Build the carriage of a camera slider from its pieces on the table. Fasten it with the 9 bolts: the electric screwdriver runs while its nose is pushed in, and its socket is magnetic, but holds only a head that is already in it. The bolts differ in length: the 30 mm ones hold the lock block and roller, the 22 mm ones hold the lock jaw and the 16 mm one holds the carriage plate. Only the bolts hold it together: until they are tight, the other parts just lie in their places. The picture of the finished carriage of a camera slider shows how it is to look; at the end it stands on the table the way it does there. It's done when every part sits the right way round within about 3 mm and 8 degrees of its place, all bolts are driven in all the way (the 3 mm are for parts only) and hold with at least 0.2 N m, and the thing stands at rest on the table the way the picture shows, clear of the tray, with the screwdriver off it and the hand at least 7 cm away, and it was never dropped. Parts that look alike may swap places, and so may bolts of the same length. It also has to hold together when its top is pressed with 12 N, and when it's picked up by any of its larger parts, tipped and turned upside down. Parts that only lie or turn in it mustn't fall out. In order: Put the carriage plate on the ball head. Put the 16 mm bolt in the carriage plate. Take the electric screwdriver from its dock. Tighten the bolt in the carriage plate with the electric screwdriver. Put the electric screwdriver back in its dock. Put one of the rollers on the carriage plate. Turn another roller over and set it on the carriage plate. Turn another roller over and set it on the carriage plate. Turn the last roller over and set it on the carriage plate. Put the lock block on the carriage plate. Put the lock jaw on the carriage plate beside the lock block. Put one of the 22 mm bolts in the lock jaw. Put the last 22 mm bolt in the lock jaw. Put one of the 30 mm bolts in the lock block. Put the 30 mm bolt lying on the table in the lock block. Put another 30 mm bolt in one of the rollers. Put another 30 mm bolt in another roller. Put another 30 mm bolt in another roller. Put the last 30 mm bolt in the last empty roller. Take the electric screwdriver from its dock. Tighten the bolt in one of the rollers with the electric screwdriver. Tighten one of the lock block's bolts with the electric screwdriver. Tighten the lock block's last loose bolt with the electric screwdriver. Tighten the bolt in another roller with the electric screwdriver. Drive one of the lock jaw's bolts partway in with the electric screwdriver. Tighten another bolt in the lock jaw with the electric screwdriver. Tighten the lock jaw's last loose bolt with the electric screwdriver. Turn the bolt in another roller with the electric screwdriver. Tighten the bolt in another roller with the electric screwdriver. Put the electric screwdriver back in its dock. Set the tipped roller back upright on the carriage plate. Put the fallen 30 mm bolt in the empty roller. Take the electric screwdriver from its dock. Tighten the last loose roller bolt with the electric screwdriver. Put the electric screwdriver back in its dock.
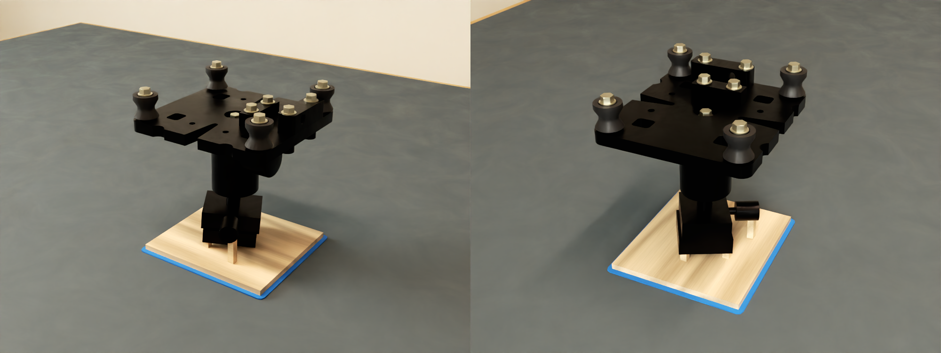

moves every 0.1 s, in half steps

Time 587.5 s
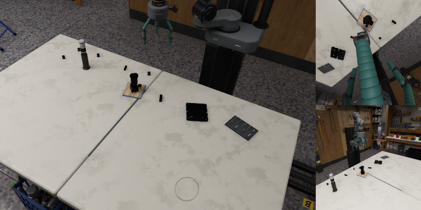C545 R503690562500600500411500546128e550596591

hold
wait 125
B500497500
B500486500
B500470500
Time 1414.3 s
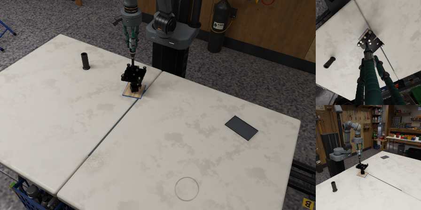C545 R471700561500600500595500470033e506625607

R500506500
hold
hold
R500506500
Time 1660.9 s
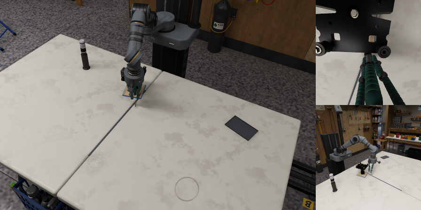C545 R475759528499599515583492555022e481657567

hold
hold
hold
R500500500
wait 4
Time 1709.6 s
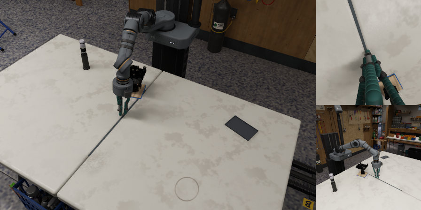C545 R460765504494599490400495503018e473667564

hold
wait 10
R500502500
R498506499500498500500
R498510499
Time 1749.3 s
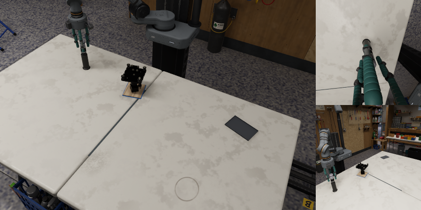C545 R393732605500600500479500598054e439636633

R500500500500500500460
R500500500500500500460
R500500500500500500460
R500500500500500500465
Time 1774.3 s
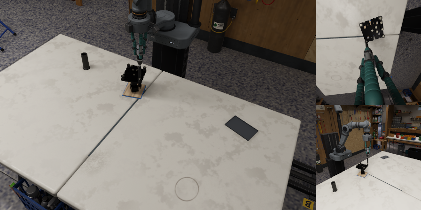C545 R482695538501600499479501598033e485630596

hold
R499502502
hold
R499502502
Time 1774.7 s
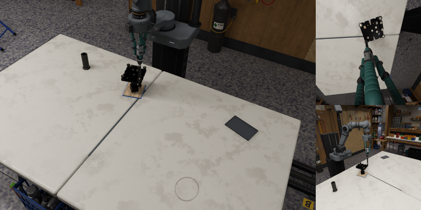C545 R482695539501600499479501598033e485630597

hold
R499502502
R499502502
R499500502
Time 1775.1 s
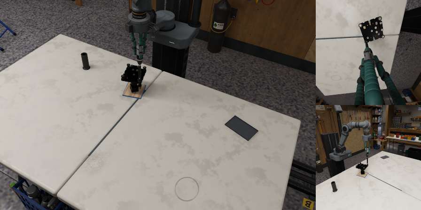C545 R482695539501600500479501598033e485630597

hold
hold
hold
hold
hold
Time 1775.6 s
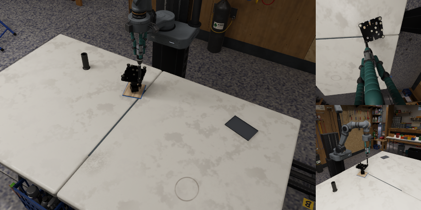C545 R482695539501600500479501598033e485630597

hold
hold
hold
hold
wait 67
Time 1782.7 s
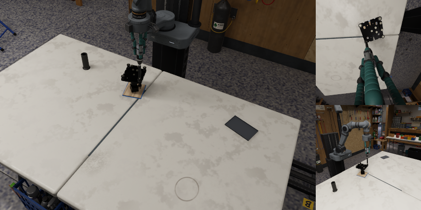C545 R482695539501600500479501598033e485630597

R500502500
hold
R498504499
R499506497
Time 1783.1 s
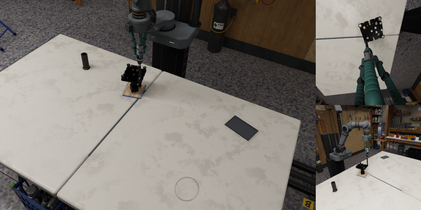C545 R482695539501600500479500598033e485630597

R499506497
R499506497
R499506497
R499506497
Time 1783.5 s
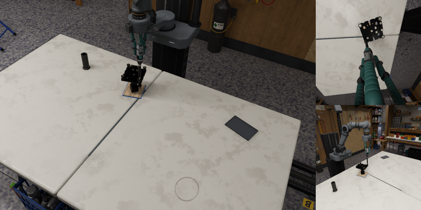C545 R482696539501600500479500598033e485630597

R499506497
hold
hold
hold
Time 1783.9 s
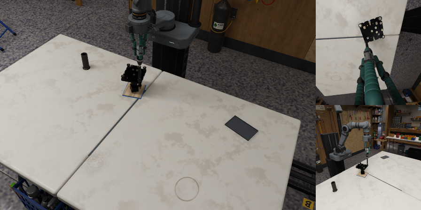C545 R482696539501600500479500598033e485630597

hold
hold
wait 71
R498504499
hold
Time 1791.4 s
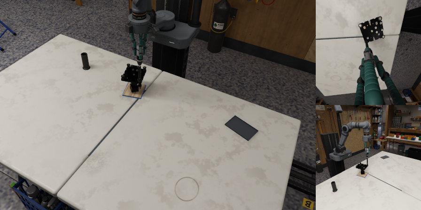C545 R482696539501600500479500598033e485630597

R499506497
hold
R501504498
R500504500
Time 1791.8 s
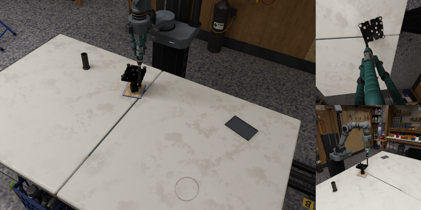C545 R482696539500600500479500598033e485630597

R500506500
hold
R498506499
hold
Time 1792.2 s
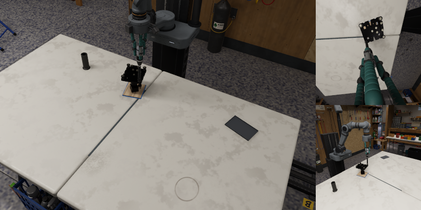C545 R482697539500600499479501598033e485630598

R499506497
hold
hold
hold
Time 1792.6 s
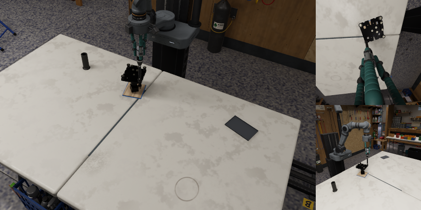C545 R482697539501600499479501598033e484630597

R499506502
hold
hold
R498506499
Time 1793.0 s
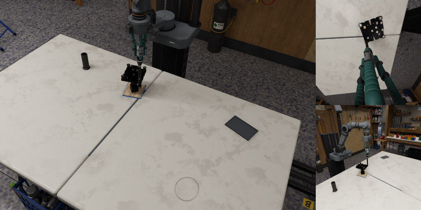C545 R482697539501600499479501598033e484630598

hold
R498506499
hold
R498506499
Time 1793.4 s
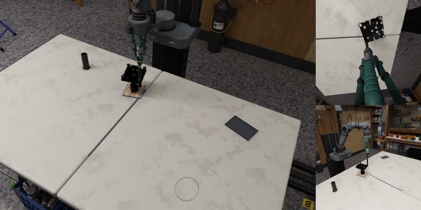C545 R482697539501600499479501598033e484630598

hold
R498506499
hold
hold
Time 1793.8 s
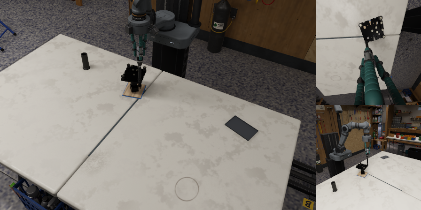C545 R482697539501600499479501598033e484630597

R498506499
hold
R498506499
hold
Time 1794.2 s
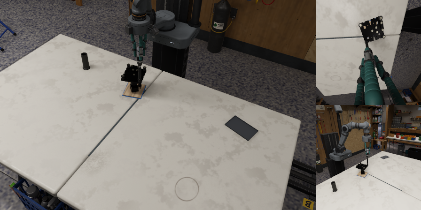C545 R482697539501600499479501598033e484630597

hold
R498506499
hold
hold
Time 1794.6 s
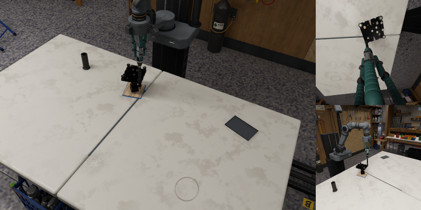C545 R482698539501600499479501598033e484630597

hold
R500506500
hold
hold
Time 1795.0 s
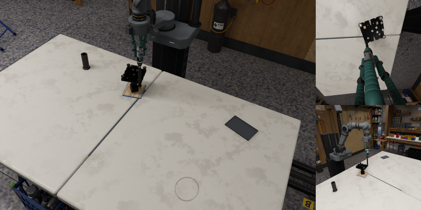C545 R482698539501600499479501598033e484630598

R498506499
hold
hold
hold
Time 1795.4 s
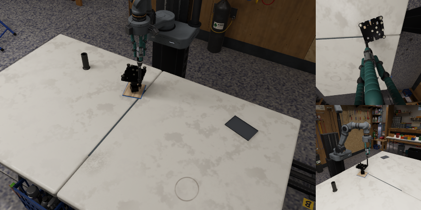C545 R482698539501600499479501598033e484630597

hold
hold
hold
hold
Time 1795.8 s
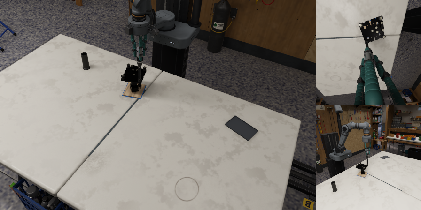C545 R482698539501600499479501598033e484630598

Re550480496
hold
hold
hold
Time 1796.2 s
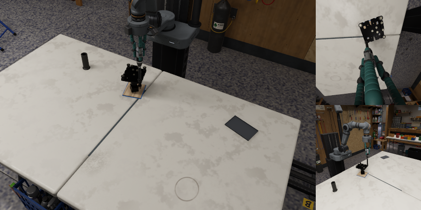C545 R482698539501600499478501598033e490627597

hold
hold
hold
hold
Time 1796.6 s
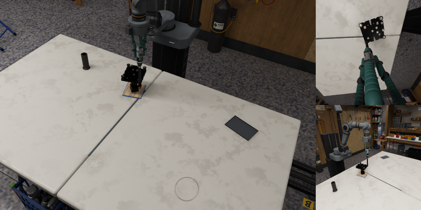C545 R482698539501600499478501597033e490627597

hold
hold
hold
hold
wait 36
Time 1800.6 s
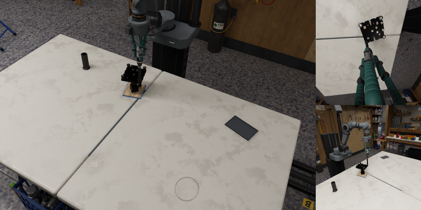C545 R482698539501600499479501598033e490627597

hold
hold
hold
hold
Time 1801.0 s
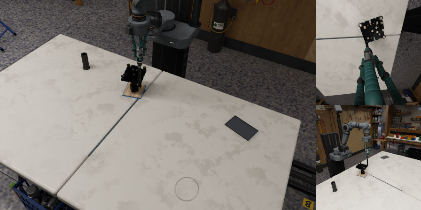C545 R482698539501600499479501598033e490627597

hold
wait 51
R500500500
R500496500
R500496500
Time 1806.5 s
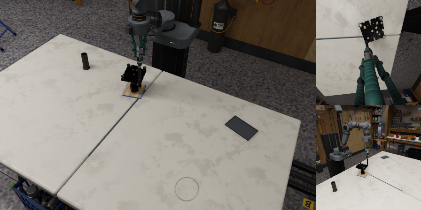C545 R482698539501600499479501598033e490627597

R499492502
R499488502
R499484502
R500484500
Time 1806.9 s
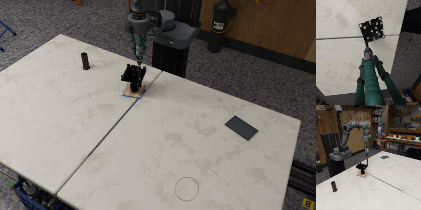C545 R481696539500600499479501598033e491627597

R501490498
hold
hold
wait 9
R500496500
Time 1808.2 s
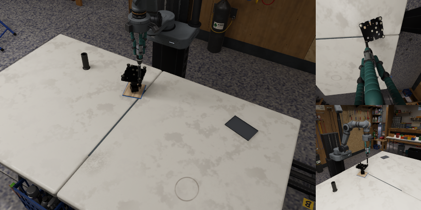C545 R482695539500600500479501598033e491627597

R500490500
R500480500
R500472500
R499468502
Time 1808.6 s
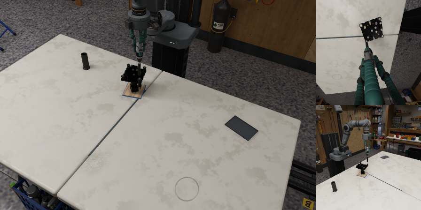C545 R481690539500600499479501598033e491628596

R487468509
R472470522
R449482539
R429496552
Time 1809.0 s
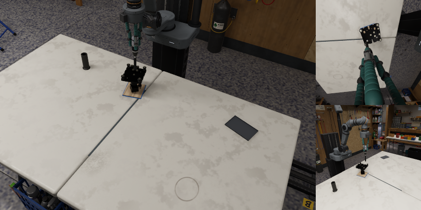C545 R474686545500600499479501598033e488627599

R422504557
R423504555
R423502555
R422500557
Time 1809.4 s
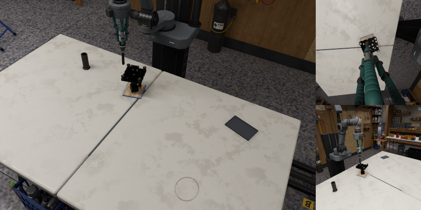C545 R457687557501600499479501598033e481625608

R422500560500500500500
R422502560
R423504558
R424506556
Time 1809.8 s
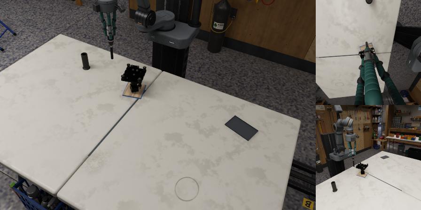C545 R440687569501600499479501598033e474625616

R424508556
R423508558500500500500
R422512557
R422514557
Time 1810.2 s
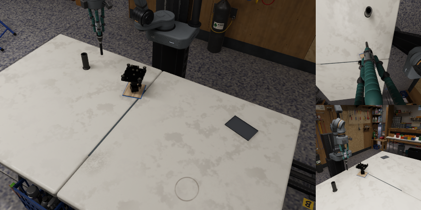C545 R423690582502600499478501598033e466626621

R423518555
R425518555500500500500
R427520556
R424520556
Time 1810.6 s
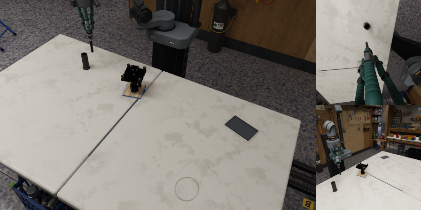C545 R407695594502600499478501598033e456628625

R425520555
R428518551
R444522540
R465528525
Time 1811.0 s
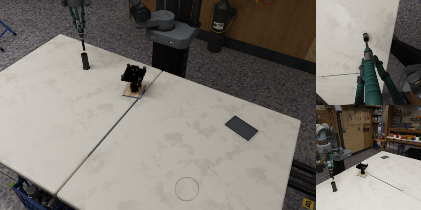C545 R393700604502600499478501598033e445632628

R484530511
R496528502
R500518500
hold
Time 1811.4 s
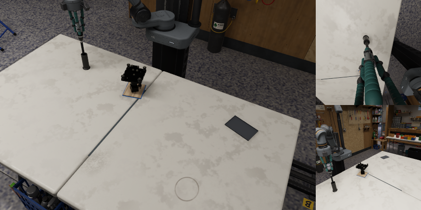C545 R392705605502600499478501598033e444632629

hold
hold
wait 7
R502504501
R503512499498500499500
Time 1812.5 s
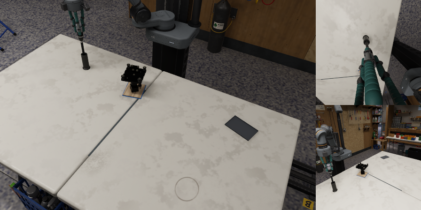C545 R392706605502600499478501598033e445632629

R503520499
R503526499
R500534500
R500544500e491504504
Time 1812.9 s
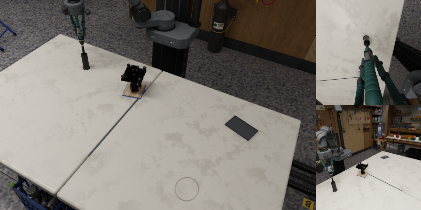C545 R392713604502600499478502598033e444632629

R499552502
R499554502500500500500
R499552502
R502546501
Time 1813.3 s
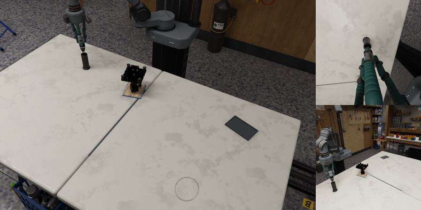C545 R392725605502600499478502598033e442634629

R502534501
R502522501
R500514500
R500512500
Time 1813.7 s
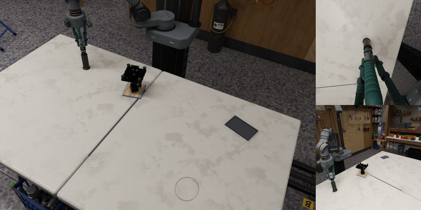C545 R392730605502600499478502598033e441635628

R500510500
R500510500
R500506500
R500502500
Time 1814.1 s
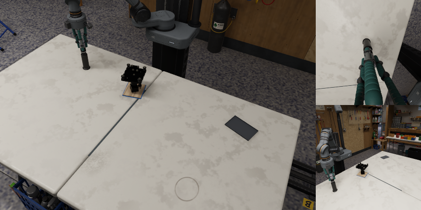C545 R392732605502600499478502598033e440635628

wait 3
R500500500500500500519
hold
hold
R500500500
